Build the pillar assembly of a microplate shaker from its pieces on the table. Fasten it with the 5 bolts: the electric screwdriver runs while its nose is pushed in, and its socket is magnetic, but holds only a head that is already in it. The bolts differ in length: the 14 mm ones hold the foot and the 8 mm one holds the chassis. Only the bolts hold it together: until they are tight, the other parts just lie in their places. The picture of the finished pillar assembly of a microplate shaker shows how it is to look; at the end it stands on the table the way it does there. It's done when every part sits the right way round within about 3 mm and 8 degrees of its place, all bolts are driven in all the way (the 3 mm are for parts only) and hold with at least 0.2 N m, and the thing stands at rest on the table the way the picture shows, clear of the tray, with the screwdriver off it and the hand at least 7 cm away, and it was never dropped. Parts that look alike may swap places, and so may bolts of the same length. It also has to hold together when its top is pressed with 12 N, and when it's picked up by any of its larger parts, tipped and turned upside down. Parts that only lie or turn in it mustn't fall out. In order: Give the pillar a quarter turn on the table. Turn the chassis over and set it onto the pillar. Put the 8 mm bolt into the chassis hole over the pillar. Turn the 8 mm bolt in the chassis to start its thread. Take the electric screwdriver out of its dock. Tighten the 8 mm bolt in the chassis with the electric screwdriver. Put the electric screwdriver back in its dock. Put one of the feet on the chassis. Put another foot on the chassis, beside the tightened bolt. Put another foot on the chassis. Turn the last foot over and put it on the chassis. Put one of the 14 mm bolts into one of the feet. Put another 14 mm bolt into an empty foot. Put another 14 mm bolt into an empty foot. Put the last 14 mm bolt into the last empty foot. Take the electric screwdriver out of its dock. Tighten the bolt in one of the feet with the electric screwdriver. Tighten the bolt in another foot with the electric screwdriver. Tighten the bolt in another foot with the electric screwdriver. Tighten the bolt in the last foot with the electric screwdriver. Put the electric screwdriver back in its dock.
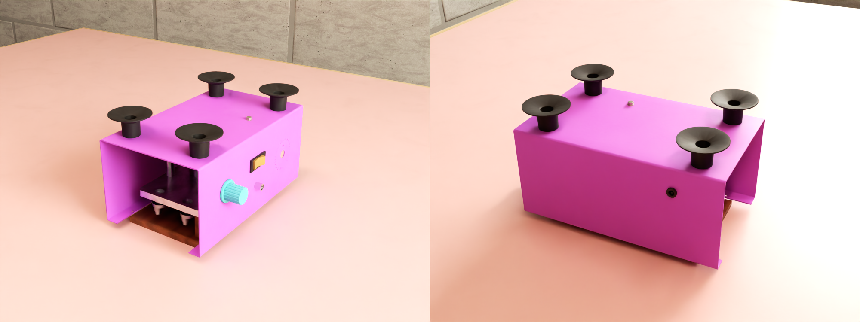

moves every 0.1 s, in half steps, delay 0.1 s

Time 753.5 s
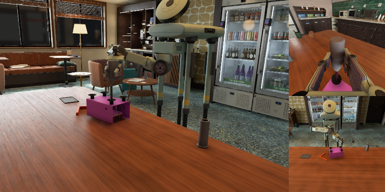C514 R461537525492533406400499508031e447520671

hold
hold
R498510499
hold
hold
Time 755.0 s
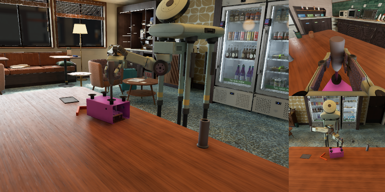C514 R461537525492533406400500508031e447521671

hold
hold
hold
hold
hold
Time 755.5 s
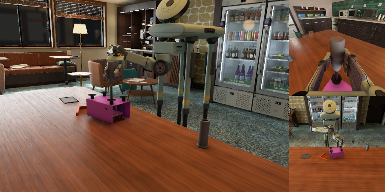C514 R461538525492534406400500508031e447521671

hold
R500510500
hold
hold
R498510499503502500500
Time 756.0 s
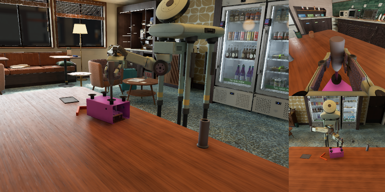C514 R461538525492533406400500508031e447521672

hold
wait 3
R500510500
hold
hold
hold
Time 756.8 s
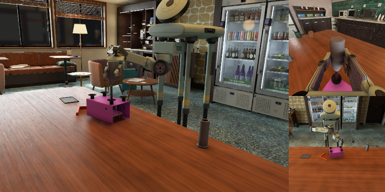C514 R461538525492533406400499509031e447521671

hold
hold
hold
hold
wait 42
R498506499
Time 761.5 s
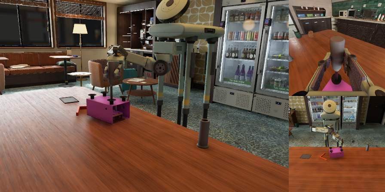C514 R461538525492533406400499509031e447521671

R498504499
R500498500
R500492500
R500484500
R503472503500498500500
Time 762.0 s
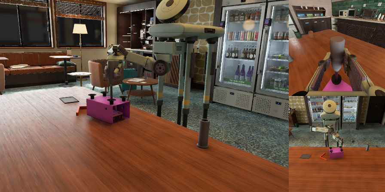C514 R461537525492534406400500509031e447520671

R511462512499494502500
R519470524500490500500e513476525
R527478533500486500500e508498533
R533486539500484500500
R532498536500486500500
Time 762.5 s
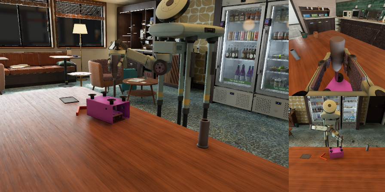C514 R465530530499534406400499501031e450515676

R526504531502488501500
R518504518500492500500
hold
hold
hold
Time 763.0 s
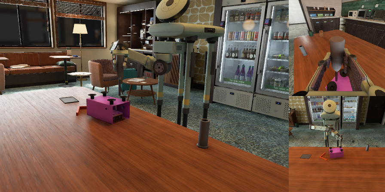C514 R470530535506535406400499494031e451517682

hold
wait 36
R502500504500494500500
R505502510500488500500
R507502514500480500500
R513504516500472500500
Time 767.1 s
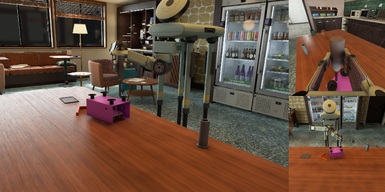C514 R470531537511535407401499488031e451519682

R517504517500466500500
R518504518500466500500
R514504517500472500500
R510506513499480502500
R505506507499488502500
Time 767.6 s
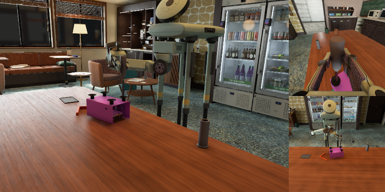C514 R474532541534535413407499463031e446541679

R503506503
R502506501
R500504500
hold
hold
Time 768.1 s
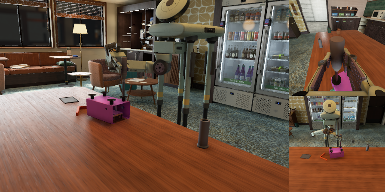C514 R474534542537535414409498460031e446546678

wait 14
R502500501
hold
R500502500
R500504500
R501504498
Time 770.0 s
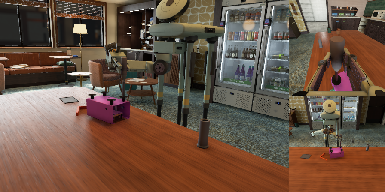C514 R474534542537535414409498460031e446546678

R502504501
hold
R500502500
R500502500
hold
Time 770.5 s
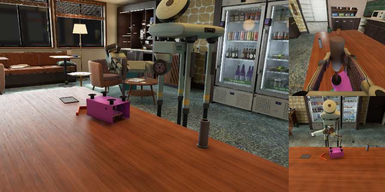C514 R475535542537535414409498460031e446547678

R500502500
R501502498
hold
hold
hold
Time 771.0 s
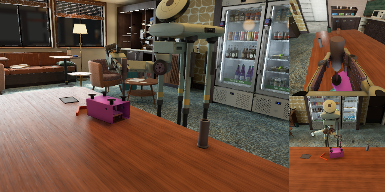C514 R475535542537536414409498460031e446546678

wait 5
R500502497498504499500
R500502497498516499500
R500500497498528499500
R500500500500534500500
R502500501500526500500
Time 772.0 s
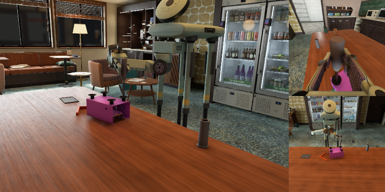C514 R475535541528535411405499470031e447539682

R502500501500502500500
R500500500500478500500
R498500499500466500500
R500500500498466499500
R498500499498466499500
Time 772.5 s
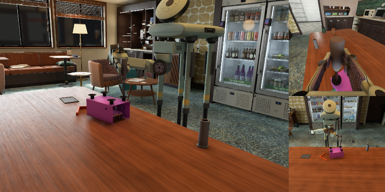C514 R475535542530536412405499468031e447540682

R498500499497464500500
R501500498499464502500
R501500498499474502500
R501500498497498500500
R500500500497522500500
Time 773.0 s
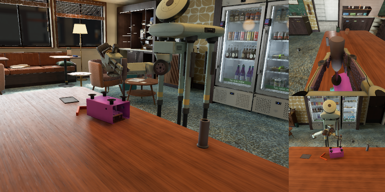C514 R475535542554536424419499442031e444553669

R502500501500532500500
R500500500500530500500
R500500500500516500500
hold
hold
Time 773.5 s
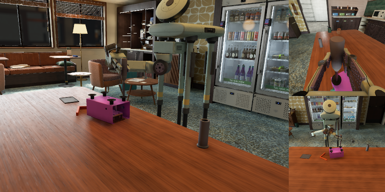C514 R475535542538535414409499459031e446546678

hold
hold
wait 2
R502498501
hold
R501496498
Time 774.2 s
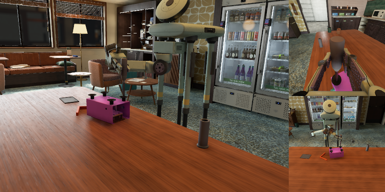C514 R475535542538535414409499459031e446546678

R501498496
R503498497
R503498503
hold
R500498506
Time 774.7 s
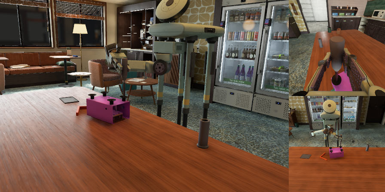C514 R475535541538535414409499459031e446545678

R496500505
hold
R496498499
R497498497
R498498496
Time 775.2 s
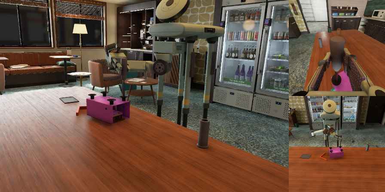C514 R474535542538535414409499459031e446546679

R501500496
R503500497
hold
R503498503
hold
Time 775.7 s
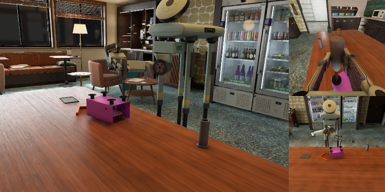C514 R475535541538535414409499459031e446546678

hold
R500498503
R499498502
hold
R497500500
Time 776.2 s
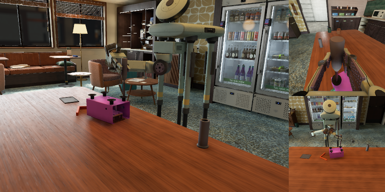C514 R475535541538535414409499459031e446545678

hold
hold
hold
hold
hold
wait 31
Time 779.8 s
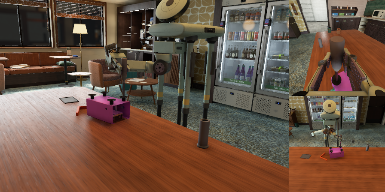C514 R475535541538535414409499459031e446546678

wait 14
R500498500
R502496501
R503492500
R503490500
R500488500
R500486500
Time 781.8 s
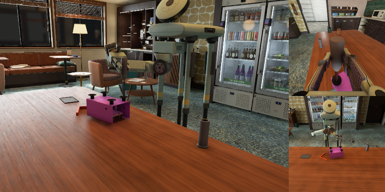C514 R475534541538535414409499459031e446545678

R497480500498502499500
R494476500498506499500
R486476501500514500500
R479480500500524500500
R472486502500534500500e525412545
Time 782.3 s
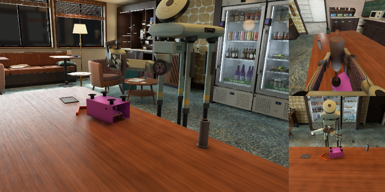C514 R473529541534535413407499464031e446540679

R472494502500538500500
R476500503499534502500
R485506503497526500500e534418524
R493506502498516499500
hold
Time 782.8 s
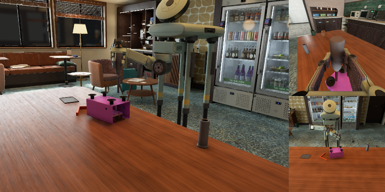C514 R467528542508534406400499491031e454517689

hold
hold
hold
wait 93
R506502500500498500500
R511504499500496500500
